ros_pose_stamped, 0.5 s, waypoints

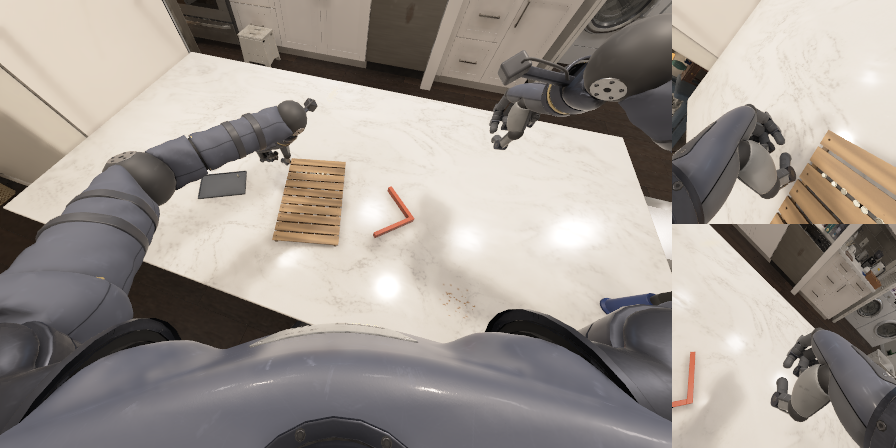R 471 -329 275, 0 0 -100, 98 -21 0, 6, tips 18 32 106, 18 62 108, 6 44 74, -10 41 66, -21 39 60. L 624 164 57, -6 -2 -100, -54 -84 5, 4, tips 17 -33 107, 18 -61 108, 7 -43 74, -10 -40 66, -21 -39 60. Base. Camera 114 -2 597, 46 -1 -89, -2 -100 0
right_pose: {position: {x: 0.4712, y: -0.3290, z: 0.2748}, orientation: {x: 0.779, y: 0.628, z: -0.001, w: 0.002}}
right_gripper: {position: 0.0064}
right_thumb: {thumb_x: 0.0177, thumb_y: 0.0316, thumb_z: 0.1061}
right_index: {index_x: 0.0177, index_y: 0.0624, index_z: 0.1082}
right_middle: {middle_x: 0.0065, middle_y: 0.0436, middle_z: 0.0738}
right_ring: {ring_x: -0.0097, ring_y: 0.0405, ring_z: 0.0658}
right_little: {little_x: -0.0209, little_y: 0.0388, little_z: 0.0597}
left_pose: {position: {x: 0.6243, y: 0.1642, z: 0.0572}, orientation: {x: 0.959, y: -0.283, z: -0.025, w: 0.020}}
left_gripper: {position: 0.0042}
left_thumb: {thumb_x: 0.0173, thumb_y: -0.0331, thumb_z: 0.1065}
left_index: {index_x: 0.0179, index_y: -0.0612, index_z: 0.1079}
left_middle: {middle_x: 0.0067, middle_y: -0.0433, middle_z: 0.0742}
left_ring: {ring_x: -0.0098, ring_y: -0.0402, ring_z: 0.0659}
left_little: {little_x: -0.0211, little_y: -0.0389, little_z: 0.0598}
base: {forward: 0.0000, left: 0.0000, turn_left: 0.000}

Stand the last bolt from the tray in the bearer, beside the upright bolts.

right_pose: {position: {x: 0.4712, y: -0.3289, z: 0.2745}, orientation: {x: 0.779, y: 0.628, z: -0.001, w: 0.002}}
right_gripper: {position: 0.0072}
right_index: {index_x: 0.0175, index_y: 0.0622, index_z: 0.1082}
right_middle: {middle_x: 0.0065, middle_y: 0.0437, middle_z: 0.0737}
right_ring: {ring_x: -0.0098, ring_y: 0.0398, ring_z: 0.0656}
right_little: {little_x: -0.0208, little_y: 0.0388, little_z: 0.0597}
left_pose: {position: {x: 0.6168, y: 0.2694, z: 0.0572}, orientation: {x: 0.993, y: 0.107, z: 0.058, w: 0.000}}
left_gripper: {position: 0.0044}
left_thumb: {thumb_x: 0.0172, thumb_y: -0.0329, thumb_z: 0.1066}
left_index: {index_x: 0.0176, index_y: -0.0612, index_z: 0.1079}
left_middle: {middle_x: 0.0066, middle_y: -0.0434, middle_z: 0.0744}
left_ring: {ring_x: -0.0099, ring_y: -0.0403, ring_z: 0.0658}
left_little: {little_x: -0.0210, little_y: -0.0390, little_z: 0.0599}
base: {forward: 0.0000, left: 0.0000, turn_left: -0.001}
